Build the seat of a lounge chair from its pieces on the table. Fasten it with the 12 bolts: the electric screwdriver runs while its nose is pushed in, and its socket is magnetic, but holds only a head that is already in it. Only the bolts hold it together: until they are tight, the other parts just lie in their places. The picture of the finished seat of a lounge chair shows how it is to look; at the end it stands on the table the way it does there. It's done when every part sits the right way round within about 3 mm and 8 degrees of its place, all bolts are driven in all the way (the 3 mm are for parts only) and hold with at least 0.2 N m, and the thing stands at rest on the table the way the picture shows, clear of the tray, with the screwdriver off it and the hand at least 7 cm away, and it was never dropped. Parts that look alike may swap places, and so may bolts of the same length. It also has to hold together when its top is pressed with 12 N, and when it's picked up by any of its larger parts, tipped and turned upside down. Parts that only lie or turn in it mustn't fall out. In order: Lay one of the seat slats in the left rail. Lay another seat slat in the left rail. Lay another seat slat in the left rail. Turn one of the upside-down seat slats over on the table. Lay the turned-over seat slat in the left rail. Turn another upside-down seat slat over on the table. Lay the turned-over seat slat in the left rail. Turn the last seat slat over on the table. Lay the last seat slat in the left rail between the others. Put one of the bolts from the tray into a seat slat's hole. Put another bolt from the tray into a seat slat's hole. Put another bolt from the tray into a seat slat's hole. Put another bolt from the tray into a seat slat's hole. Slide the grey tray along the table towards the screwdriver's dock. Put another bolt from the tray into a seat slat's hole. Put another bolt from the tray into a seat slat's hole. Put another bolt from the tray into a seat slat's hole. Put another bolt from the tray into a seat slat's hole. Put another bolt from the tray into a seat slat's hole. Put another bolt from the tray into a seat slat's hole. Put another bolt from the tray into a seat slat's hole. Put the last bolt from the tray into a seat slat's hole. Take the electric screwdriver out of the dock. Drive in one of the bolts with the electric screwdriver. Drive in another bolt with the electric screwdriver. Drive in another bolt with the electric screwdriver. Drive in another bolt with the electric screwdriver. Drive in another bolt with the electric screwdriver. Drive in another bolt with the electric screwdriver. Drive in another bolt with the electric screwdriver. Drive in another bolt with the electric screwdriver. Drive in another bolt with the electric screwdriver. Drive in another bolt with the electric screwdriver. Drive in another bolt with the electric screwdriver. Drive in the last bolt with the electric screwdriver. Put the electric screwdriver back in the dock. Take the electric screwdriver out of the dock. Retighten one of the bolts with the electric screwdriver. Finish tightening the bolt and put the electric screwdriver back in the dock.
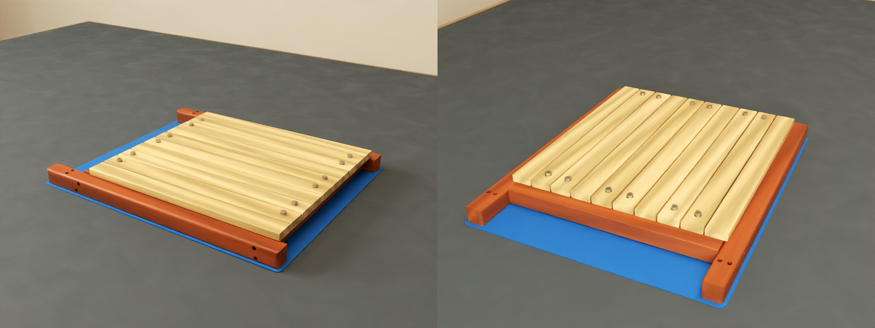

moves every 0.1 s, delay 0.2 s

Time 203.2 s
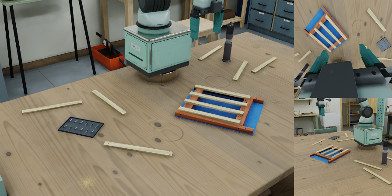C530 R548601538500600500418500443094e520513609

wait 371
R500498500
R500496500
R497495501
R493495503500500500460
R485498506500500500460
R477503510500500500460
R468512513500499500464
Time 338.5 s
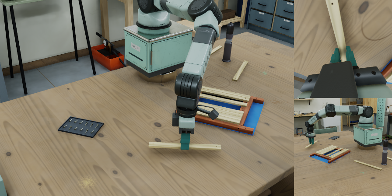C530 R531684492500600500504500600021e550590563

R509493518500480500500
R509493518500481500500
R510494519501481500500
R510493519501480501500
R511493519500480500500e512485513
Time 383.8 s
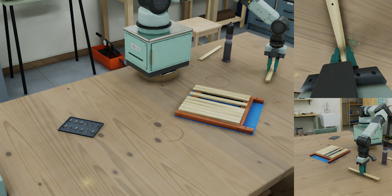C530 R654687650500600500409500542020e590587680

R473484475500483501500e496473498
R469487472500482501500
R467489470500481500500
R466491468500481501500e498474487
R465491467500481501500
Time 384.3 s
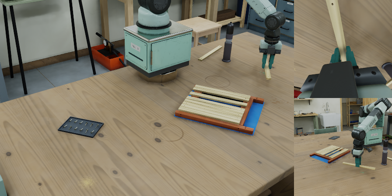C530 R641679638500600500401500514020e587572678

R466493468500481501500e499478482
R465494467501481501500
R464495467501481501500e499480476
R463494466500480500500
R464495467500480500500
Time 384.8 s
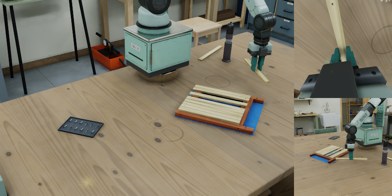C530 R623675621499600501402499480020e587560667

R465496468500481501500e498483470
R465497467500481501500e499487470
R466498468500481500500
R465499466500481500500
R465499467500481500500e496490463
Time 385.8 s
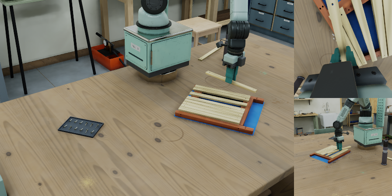C530 R586674588498600502437500423020e582547630

R483513484500487500500
R489513490500491500500
R494511494500495500500
R499508498
R500505499
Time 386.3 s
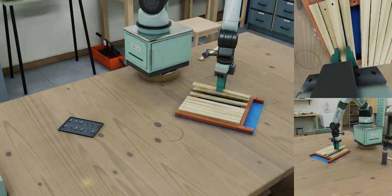C530 R576680580498600502457501410020e580549617

hold
hold
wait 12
R500501500
R500502500
R500503500
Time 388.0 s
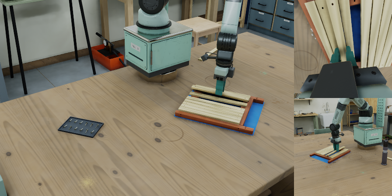C530 R576681580498600501457500410020e581550616

R500504500
R500505500
R500504500
R500504500
R500504500
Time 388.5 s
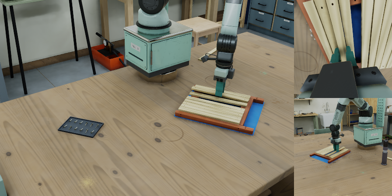C530 R576683580498600501457500410020e581551615

R500503500
hold
hold
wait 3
R500501500500499500515
R500501500500499500506e503503504
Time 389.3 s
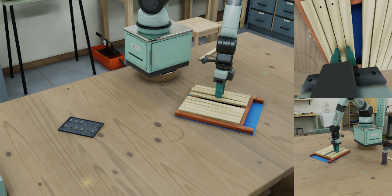C530 R576685580498600501457500410020e581552614

hold
hold
R501500501
R502499501
R504497499500500500481
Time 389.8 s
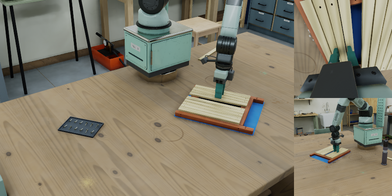C530 R576685580498600501458500409027e582553615

R510496496
R518496492
R528497488500500499500
R533498485499500498500
R531500486
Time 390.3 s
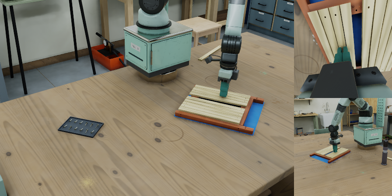C530 R581683577498600501458500409005e583554618

R525503489
R515505493
R506505496
R502504499
R501503500
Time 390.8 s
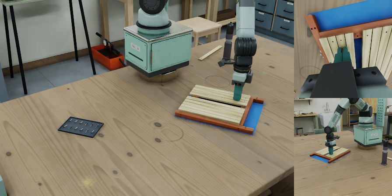C530 R594684572499600500458500409005e587560619

R500502500
R500502500500500499500
hold
hold
hold
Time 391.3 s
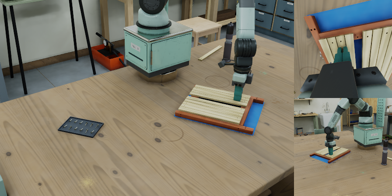C530 R594685572500600500458500409005e587560619

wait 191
R500501500
R500500500
R500495501
R500489503500499500500
R500482507500497500500e497486513
R500475513500494500500
R500476515500494500500e490476513
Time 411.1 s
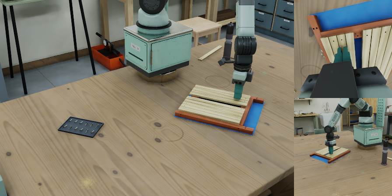C530 R594681573500600500459500409005e586557621

R500486510e486478495
Re485484480
Re484487474
Re484490475
Re485491476
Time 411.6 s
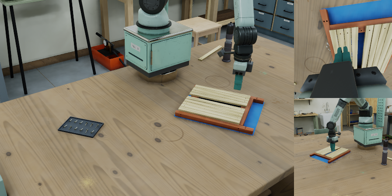C530 R594675577500600500464500407005e579547618

Re486493478
Re486494480
R500498501500499500540e486494482
R500487514500495500540
R500473529500491500540e485474517
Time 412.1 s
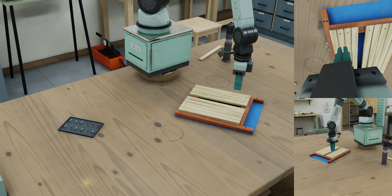C530 R594674577500600500464500407005e573544609

R500467539500488500538
R500467542500487500500
R501470545500487501500
R502470547501486501500
R503471549501486500500
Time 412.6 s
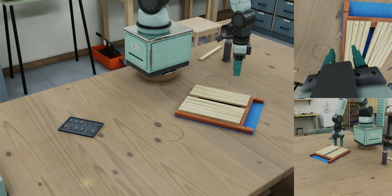C530 R594659596500600500484500401050e564529621

R502473548500487500500
R502473551500487500500
R502474551500487501500
R503475551500487500500
R503478551501487500500
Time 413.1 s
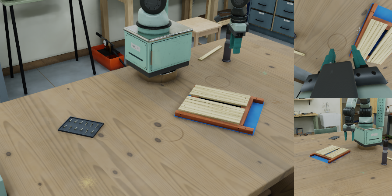C530 R596645621500600500508500400050e553518638

R503480552501487500500
R503480555500486501500
R503482553500486501500
R504484553501486500500
R504487553501487500500e496499507
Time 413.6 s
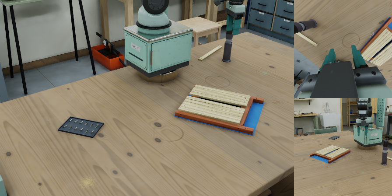C530 R598635646500600500529500404050e546514647

R504490553500487500500e502501503
R504493553500487500500e507504504
R504495556500487500500e512506506
R504499557501487500500e517509508
R505502554501487500500
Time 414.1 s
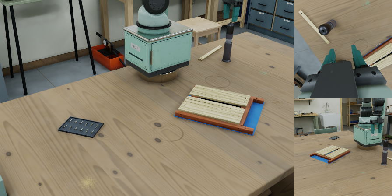C530 R600629673500600500551500414050e545514652

R504507554501486500500e521514517
R504511552500487500500
R503518553500487500500
R504523551501488500500
R503530547501490500500
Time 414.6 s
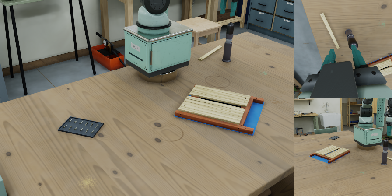C530 R603633704499600500571500430050e557523662

R503535543500493499500
R502541539500496499500
R502544535
R502546528501499500500
R502545522
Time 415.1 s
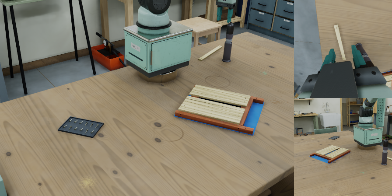C530 R605652726499600500579500439050e568539678

R502545516
R501542513
R501537508
R500531505
R501524503
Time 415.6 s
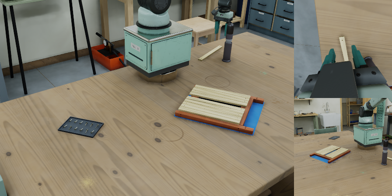C530 R605674734499600500579501439050e574556689

R500517501
R500510501
R500505500
R501503500
hold
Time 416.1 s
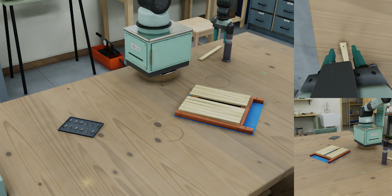C530 R606683735500600501579501439050e576561691

R500500500
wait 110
R500501500500500500497
R500503500
R501507500
R501512500
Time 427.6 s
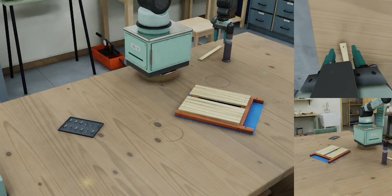C530 R606683735500600500579501439050e576562691

R501516500500500500497
R501516500
R501513500500500500497
R500508500
R499506500500500500497
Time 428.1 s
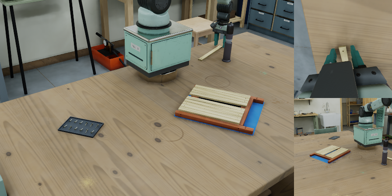C530 R606690735500600500579501439041e577567693

R500503500
hold
hold
R500500500500500500497
hold
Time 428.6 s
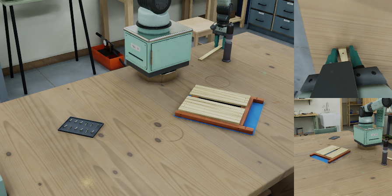C530 R606692735499600500579501439038e578569693

R500500500500500500497
hold
R500500500500500500497
hold
R500500500500500500497
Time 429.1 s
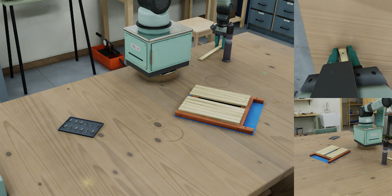C530 R606692735499600500579501439029e578569693

hold
R500500500500500500497
hold
R500500500500500500497
hold
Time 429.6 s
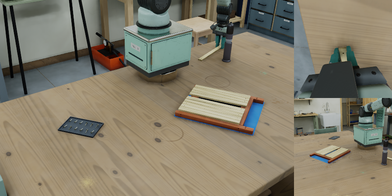C530 R606692735500600500579501439022e578569693

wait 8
R500497500
R500494500500500499500
R500486500502499498500
R500477500505498496500
R502465501510498493500
R503457503513497491500
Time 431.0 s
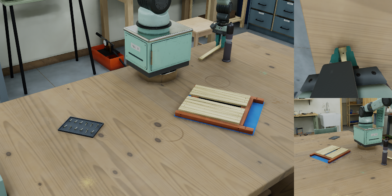C530 R606688735502600502580500440021e576563692

R504451504515497490500
R504449505515497490500
R506449505515498490500
R508448505516499490500
R510448504517500490500
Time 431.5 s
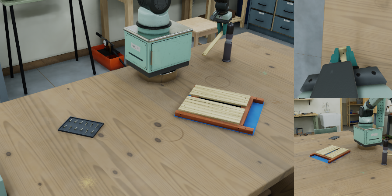C530 R608667736516596523582500443021e570545684

R511447505517501489500
R513448504516501489500
R516446503516502489500
R521448499516503489500
R524450496515504489500
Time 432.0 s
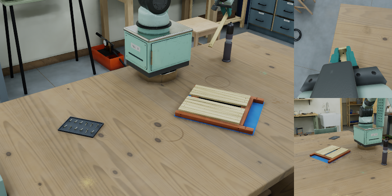C530 R614638738536578551582500443021e560527668

R529454489515505489500
R533457482515506489500
R534464474513508489500
R535468468512509490500
R534475461511511490500
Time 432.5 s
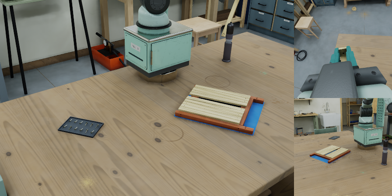C530 R628613733554554565577500436021e556521657

R533481456510512490500
R532486452508513491500e503501492
R529490451507513492500
R527494450506513492500
R527497447506514492500
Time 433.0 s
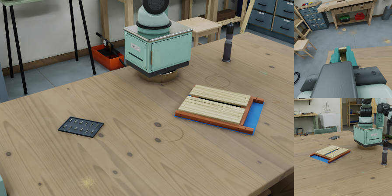C530 R644602711574532559562500422021e556520651

R526500448505513492500
R526503447504513492500
R525506447504513492500
R523507448504513492500
R521509447503512492500e520517491
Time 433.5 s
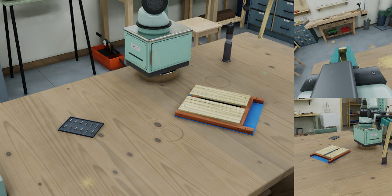C530 R656602687588517544544500410021e562524646

R520510447502512492500
R519513449502512492500
R519516448502512492500
R517520450502512492500
R516523449502512492500
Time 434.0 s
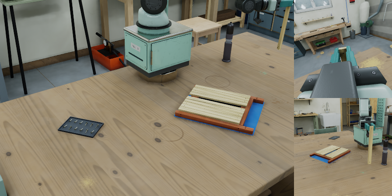C530 R668608657598500522522499402021e575536639

R512526453501510491500
R507529455501509491500
R502534460501508490500
R497536466501507489500
R489534476500505491500
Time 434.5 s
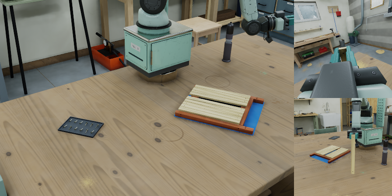C530 R674621632599485503503500400021e587556629

R481531485500503493500e512536494
R473525493500501498500
R467521498500500504500
R465519499500500510500
R466519500500500515500
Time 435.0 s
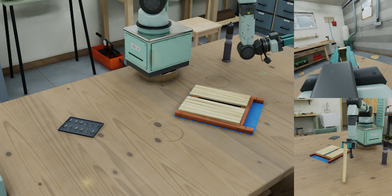C530 R666635623596474498498500400022e593571626

R468519500500500518500
R470519501500500520500
R473520501500500521500
R475520501500500520500
R476521501500500520500
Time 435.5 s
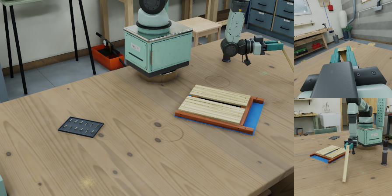C530 R647646623600502498498500400022e589562625

R477521501500500521500
R479521501500500521500
R480521500500500520500
R482522500500500520500
R483523500500500520500
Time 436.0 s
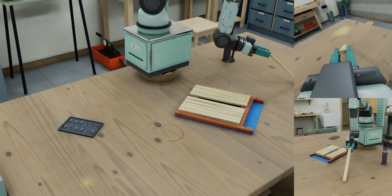C530 R636657624593537498498500400022e585553627

R484523500500500520500
R486522500500500520500
R487522500500500520500e495491507
R488522500501500520500
R489523500501500521500
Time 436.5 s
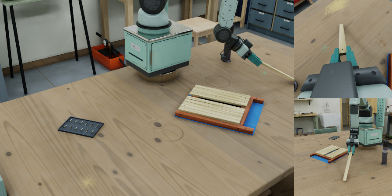C530 R627668624575566498498500400022e582547629

R491521500500500520500
R492521501500500520500
R492521501500500521500
R493521499500500521500
R495519499500500520500
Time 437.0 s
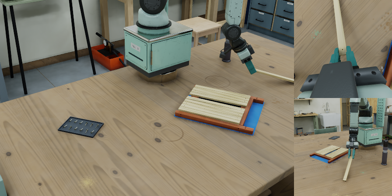C530 R622679624547588499498500400022e582548629

R496517500500500519500
R497516500500500519500
R497513500500501517500
R498510500500501515500
R499508500500500512500
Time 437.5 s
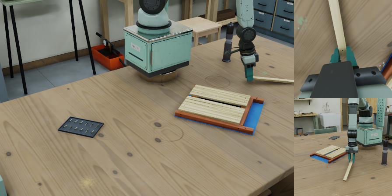C530 R620689624515599500498500400021e586554626

R500506500500500508500
hold
R499501500
hold
hold
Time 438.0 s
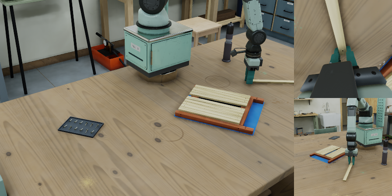C530 R620691624500600500497500400022e587558625

hold
R501500500500500500519
hold
R500500500
hold
hold
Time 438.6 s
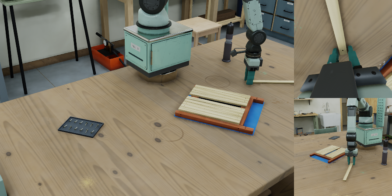C530 R620692624500600500497500400038e587558625

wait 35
R500499500
R500498500
R502495499
R506490499
R513485499500500500510
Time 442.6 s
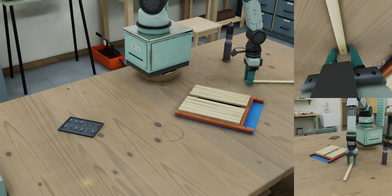C530 R620691624500600500497500400040e587557625

R523482499
R535480498
R544481498
R546485498
R542491500
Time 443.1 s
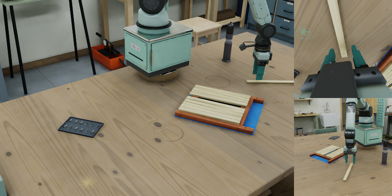C530 R631683623500600500497500400050e586555624

R535497501
R524503501
R514506501
R506506501
R502505501
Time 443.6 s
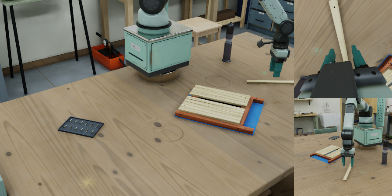C530 R649680623500600500497500400050e590564624

hold
hold
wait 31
R500501500500500500486
R499504500
R498509500
